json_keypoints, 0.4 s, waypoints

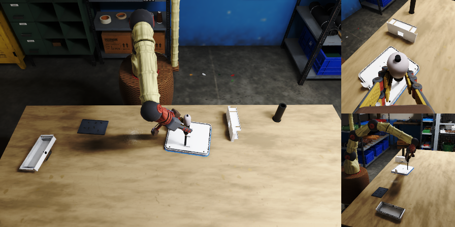R 604 242 927, -34 53 -78, 84 55 1, 29. Base. Camera 1373 171 1893, -66 0 -75, 0 100 0
{"arm": {"points": [644.1, 178.6, 1020.1, 583.2, 228.6, 926.3, 624.0, 255.4, 926.8]}, "base": [0.0, 0.0, 0.000]}

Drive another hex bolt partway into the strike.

{"arm": {"points": [639.6, 179.5, 1020.0, 591.8, 237.6, 925.9, 608.6, 248.6, 926.3]}}
